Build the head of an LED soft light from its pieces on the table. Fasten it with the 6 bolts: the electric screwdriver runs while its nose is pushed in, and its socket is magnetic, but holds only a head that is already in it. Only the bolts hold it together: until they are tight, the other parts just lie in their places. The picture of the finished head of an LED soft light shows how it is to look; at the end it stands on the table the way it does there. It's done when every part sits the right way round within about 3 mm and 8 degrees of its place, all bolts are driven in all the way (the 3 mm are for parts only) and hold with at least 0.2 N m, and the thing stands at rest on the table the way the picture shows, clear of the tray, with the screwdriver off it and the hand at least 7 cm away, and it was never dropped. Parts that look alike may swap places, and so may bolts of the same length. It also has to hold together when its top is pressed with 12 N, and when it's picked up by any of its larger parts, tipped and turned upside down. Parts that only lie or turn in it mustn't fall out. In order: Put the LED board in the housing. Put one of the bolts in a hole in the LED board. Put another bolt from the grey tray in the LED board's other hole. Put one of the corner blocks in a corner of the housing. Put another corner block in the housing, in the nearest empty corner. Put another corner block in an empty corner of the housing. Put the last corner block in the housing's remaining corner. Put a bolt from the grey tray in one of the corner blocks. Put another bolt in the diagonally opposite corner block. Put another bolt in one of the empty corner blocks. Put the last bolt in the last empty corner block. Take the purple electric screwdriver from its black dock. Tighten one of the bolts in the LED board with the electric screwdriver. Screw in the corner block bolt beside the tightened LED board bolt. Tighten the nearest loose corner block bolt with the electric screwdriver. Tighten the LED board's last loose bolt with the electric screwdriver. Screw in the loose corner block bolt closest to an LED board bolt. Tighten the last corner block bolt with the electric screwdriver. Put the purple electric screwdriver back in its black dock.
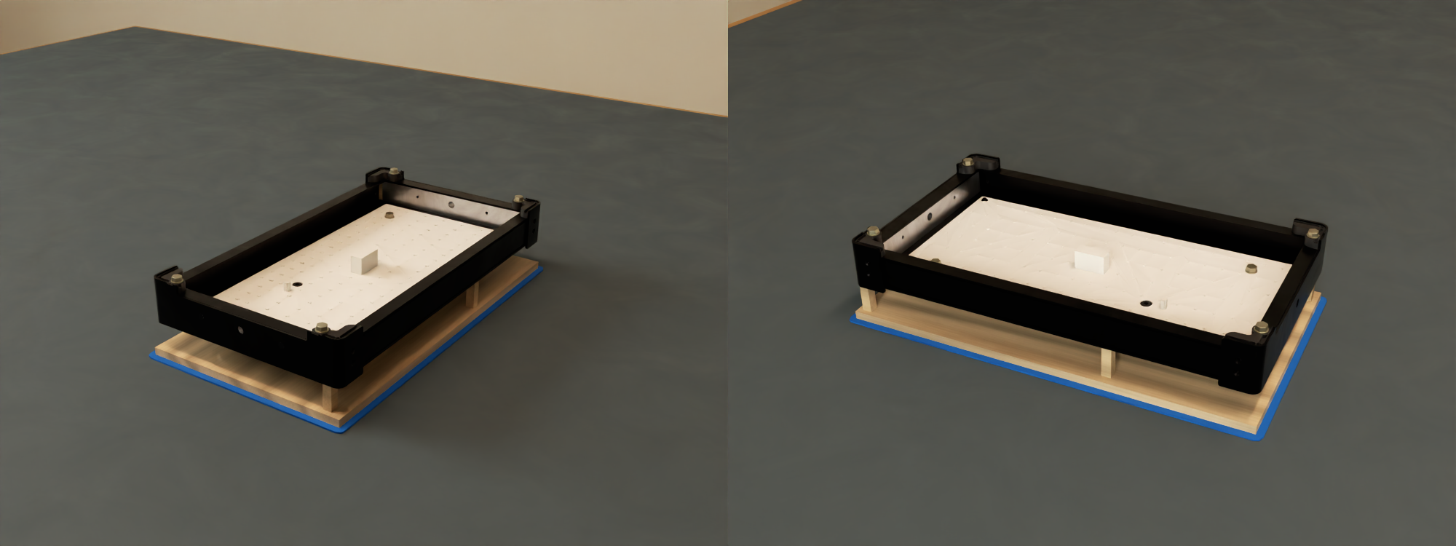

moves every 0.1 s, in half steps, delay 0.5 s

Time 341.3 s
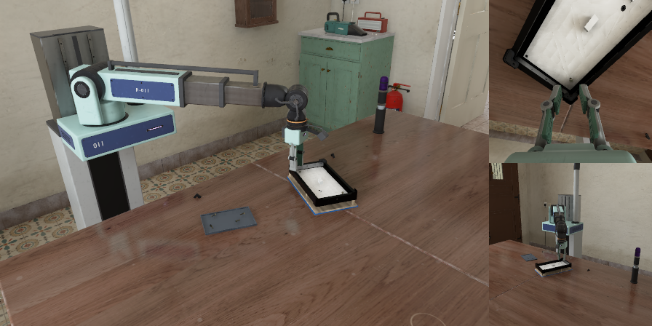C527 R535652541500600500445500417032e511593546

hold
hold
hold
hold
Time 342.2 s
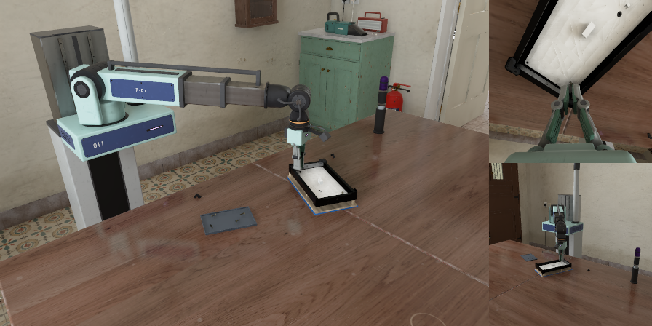C527 R536652540500600500443500418006e512593545

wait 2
R498500501
R497500504
R495500504
R495500504
R495500504
R495498504
hold
R496498502
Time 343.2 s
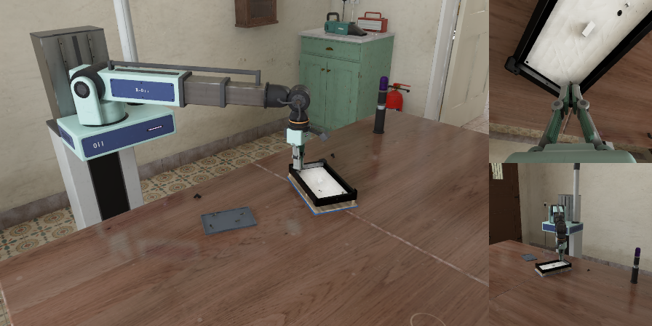C527 R536652541500600500443500418006e511593545

hold
R496500502
hold
R499500503
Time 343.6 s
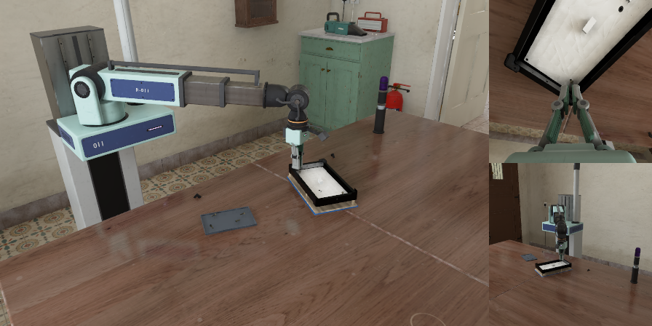C527 R535652541500600500443500418005e510593546

R499500503
R496500502
R495500503
hold
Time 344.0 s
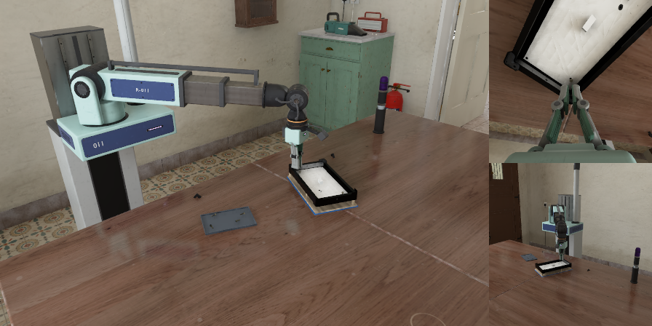C527 R534652541500600500443500418006e510593546

R500500500500500500497
hold
hold
hold
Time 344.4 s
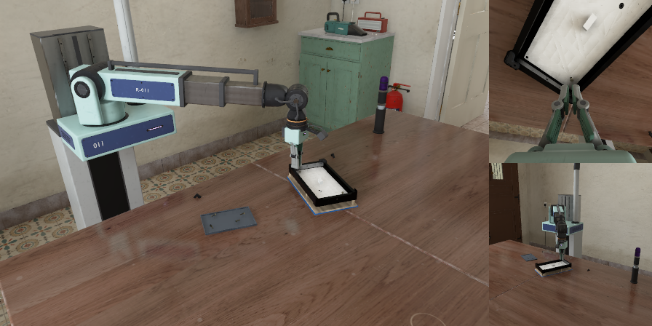C527 R534652542500600500443500418005e510593546

hold
hold
hold
hold
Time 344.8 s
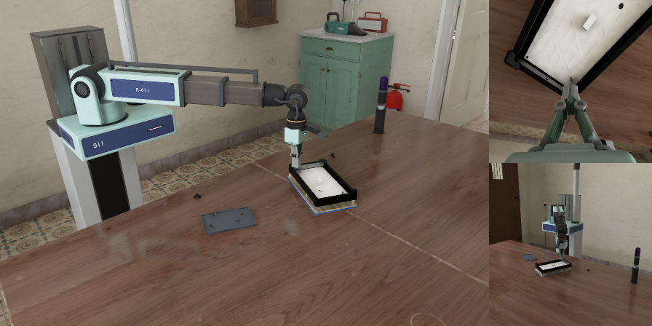C527 R534651542500600500443500418000e510593546

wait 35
R499500498500500500503
hold
R501500497
R504498498
R505492497
R505480497
R510470506499496498506
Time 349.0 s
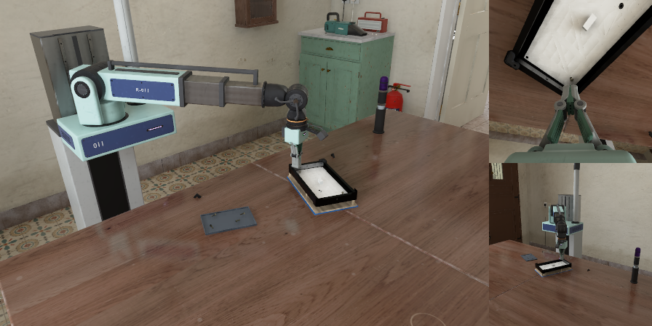C527 R534651542500600500443500418003e510593546

R524464522497486495500
R541468544495472489510
R559480567492458484500
R571494583490448478505
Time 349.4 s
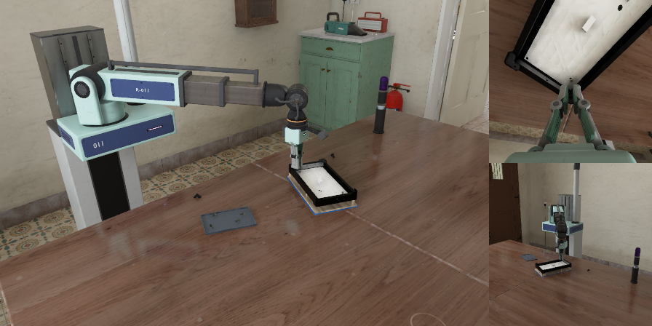C527 R535650541500600500443500418008e510592546

R579502591491444476500
R582508592492442475500
R584514591496442473500
R580520588499444474500
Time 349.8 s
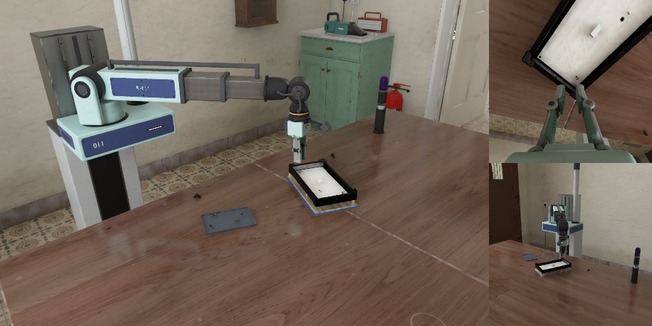C527 R541645547506600498455501411024e513587552

R573526582501448475500
R564528573503452479505
R555528563502460481500
R543528548502470486500
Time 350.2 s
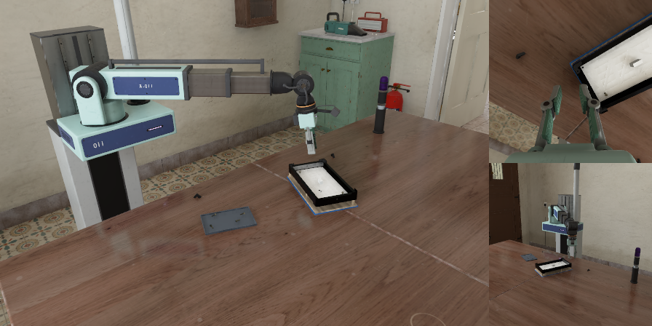C527 R553645561519598497483500401032e518589566

R526528530503482492500
R511526514
R502518504502498499497
hold
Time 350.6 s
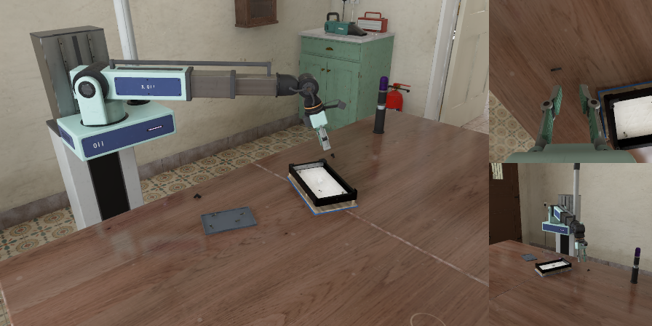C527 R567650576533594506517500401036e523595573

hold
hold
hold
hold
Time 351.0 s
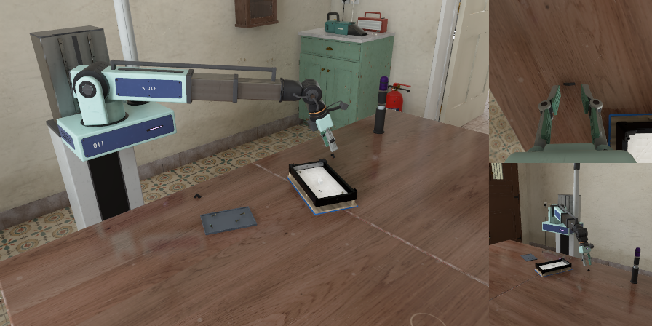C527 R571655580536593509525500403037e525599575

hold
hold
hold
hold
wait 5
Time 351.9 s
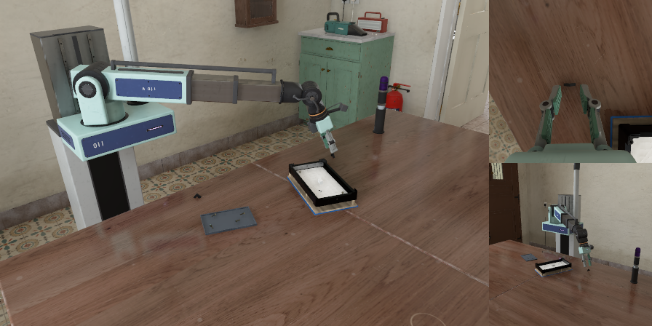C527 R571655580536593510525500403034e525599575

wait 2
R503500501498500501487
R513506505494500516500
R528512508491500536475
R541518511487502551500
R542520513485502556495
R527520509489502545500
R509520505
R495516498499500512500
R488510497
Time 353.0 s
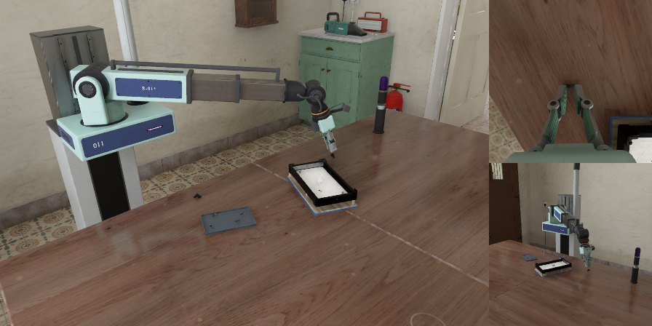C527 R573656581525597506525500403006e537599578

R488504497
R489500496500500500507
R490498498
R492498497500500500536
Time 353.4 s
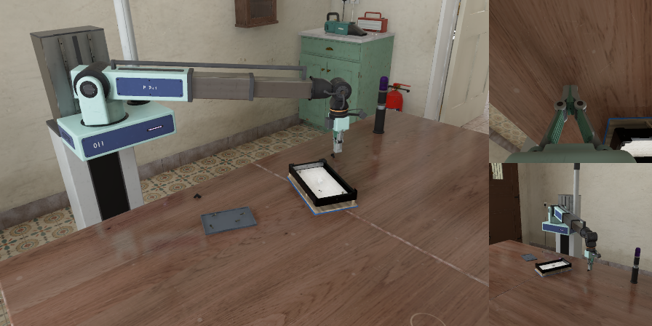C527 R578660583501600500524500403000e552601581

hold
hold
hold
hold
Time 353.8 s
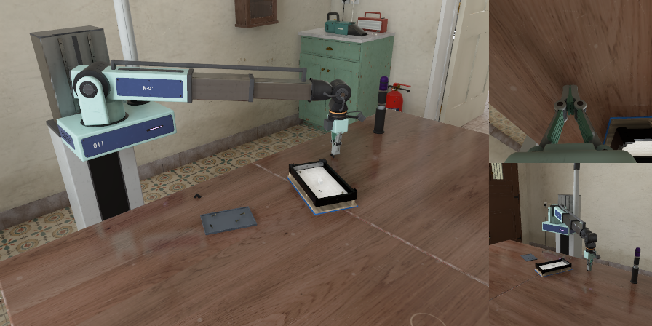C527 R575661582500600501524501403002e550601581

hold
hold
hold
hold
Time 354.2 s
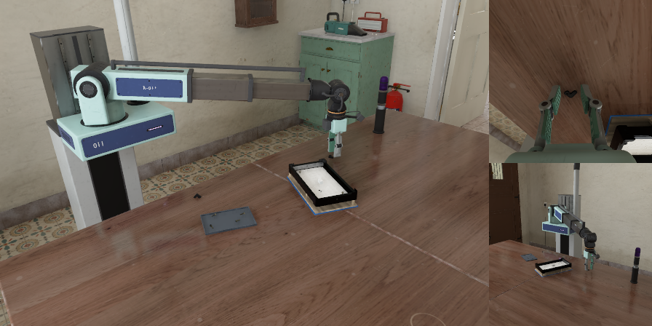C527 R575660582500600501524501403036e550601580

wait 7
R498502501500500500503
R496506502500496500503
R494508501500494500503
R493510499500494500496
R495510498500496500495
R496510497499496498500
hold
R497506499
hold
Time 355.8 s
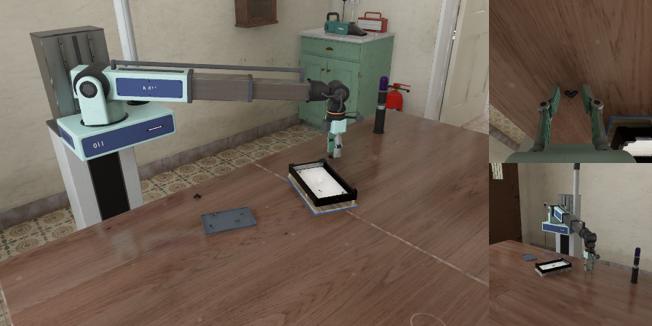C527 R574661582500600501526501404039e549602581

R500506500
hold
R500500500
hold
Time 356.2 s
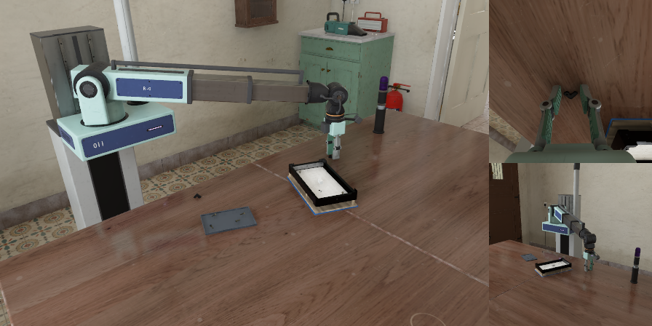C527 R573663582501600500528500404034e548603580

hold
hold
hold
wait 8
R501500502500498500500
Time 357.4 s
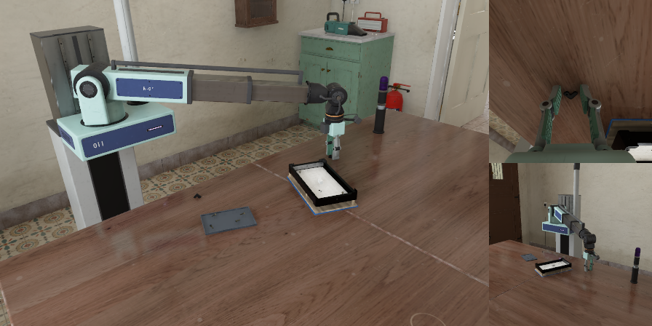C527 R573663582501600500528500404034e548603580

R503500501
R502502499
R502504499
hold
R500500500
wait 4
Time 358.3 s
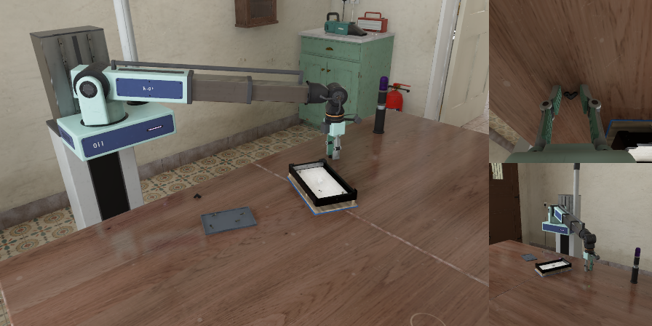C527 R573663582501600500529500404034e548603580

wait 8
R500498500500500500466
hold
hold
hold
hold
hold
R500502500501500502500
hold
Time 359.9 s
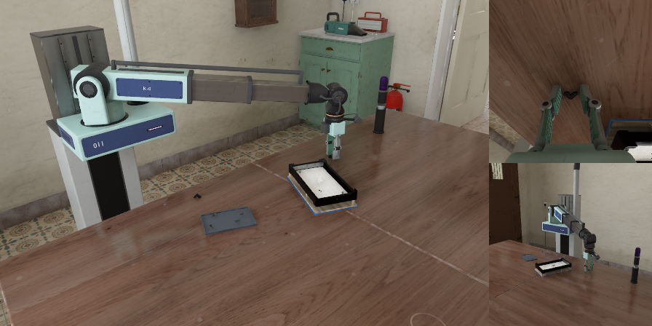C527 R573663582501600500529500404034e548603580

hold
hold
hold
hold
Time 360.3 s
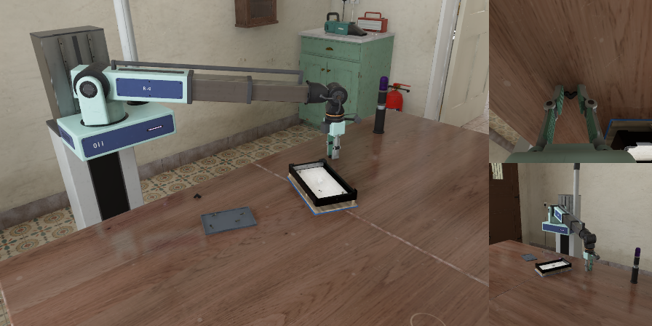C527 R573663582501600500529500404025e548603581

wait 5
R500496500
R500482500
R505464496
R520450477
R538448455
R554454432
R563460419
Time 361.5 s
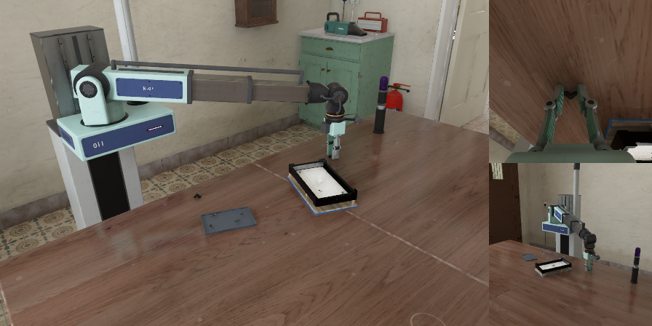C527 R573663582500600500529500404025e548602580

R565466413
R563468419
R557470428
R548472439
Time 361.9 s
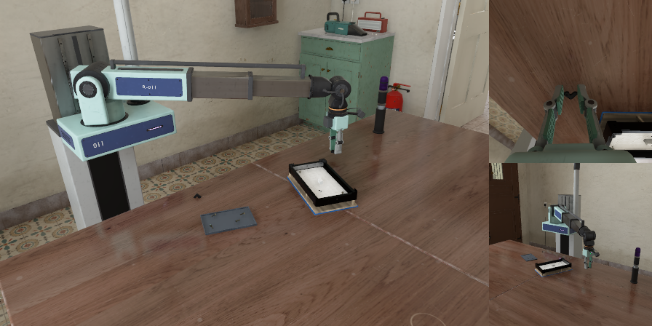C527 R577655577500600500529500404025e553595575

R537480453
R528486466
R515492481
hold
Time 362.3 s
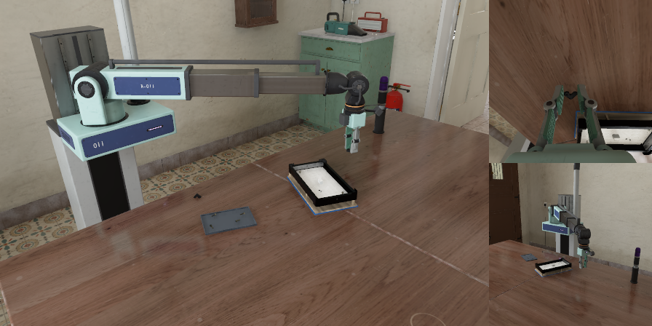C527 R588648562500600501529501404025e564590562

hold
hold
hold
hold
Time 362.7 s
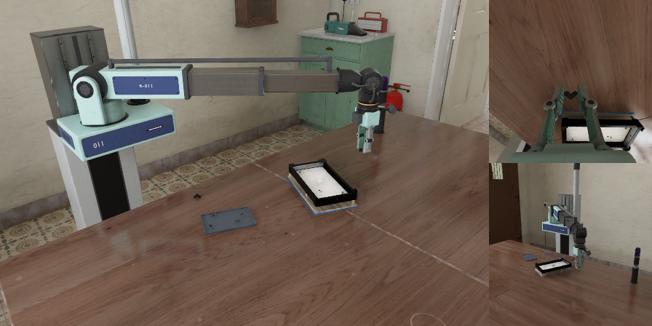C527 R595645554500600500529500404025e570587556

B500501500
B500506500
B500514500
B500523500
B500532500
B500539499
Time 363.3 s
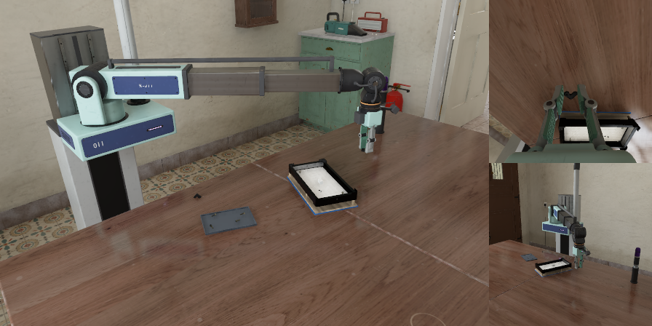C527 R595645554500600500529500404025e570587556

B501546499
B501553499
B500559499
B500563499
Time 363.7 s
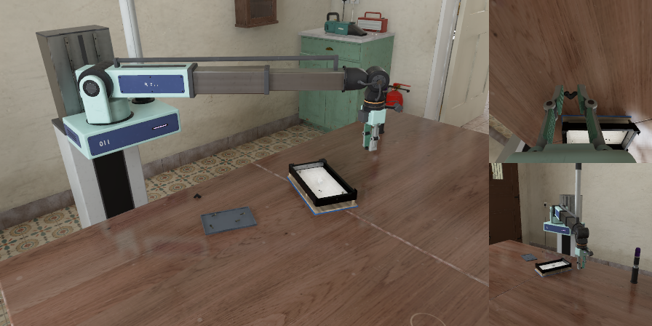C527 R602644559500600500529500404025e577587561

B500567500
B500570500
B500572499
B500573499
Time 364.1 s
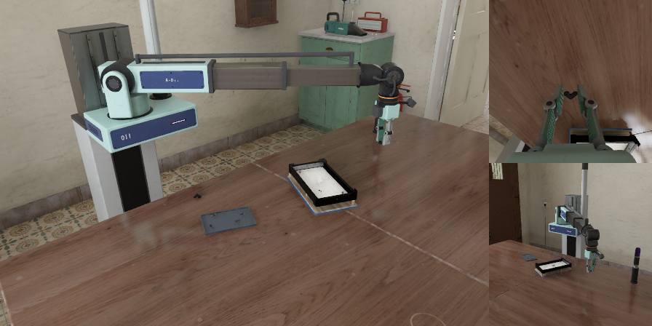C527 R619645572500600500529500404025e594587574

B500573499
B500573499
B500570499
B500567499
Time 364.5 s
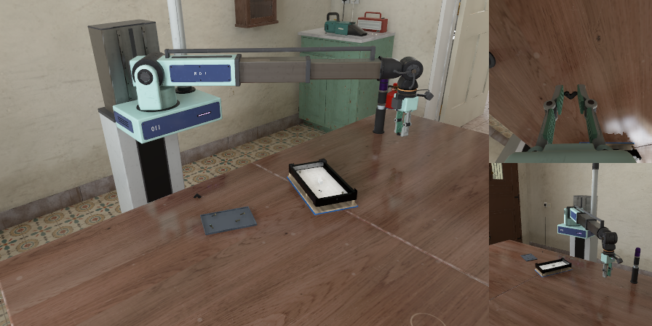C527 R642645589500600500529500404025e617587591

B500563499
B500558499
B500552500
R499498498 B500546500
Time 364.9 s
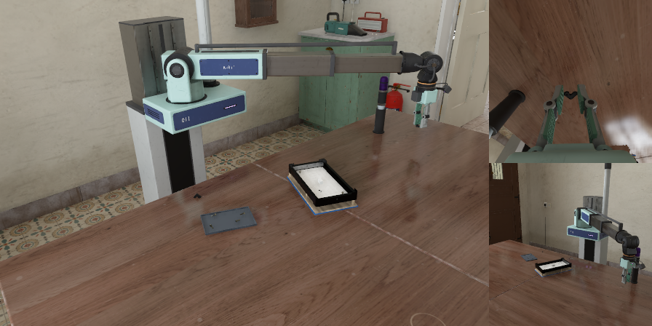C527 R666645607500600500529500404025e641587609

B500539500
B500531499
B500523499
B500514500
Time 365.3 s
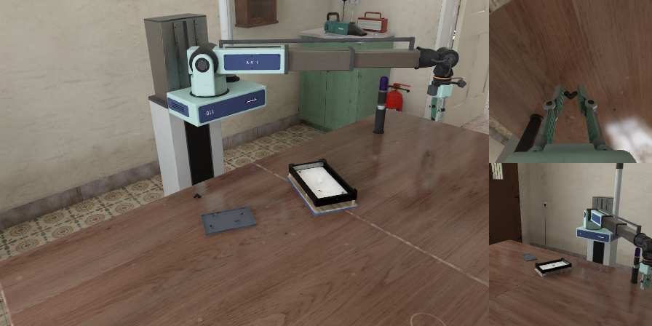C527 R686645622500600500528500404025e661587624

hold
hold
hold
hold
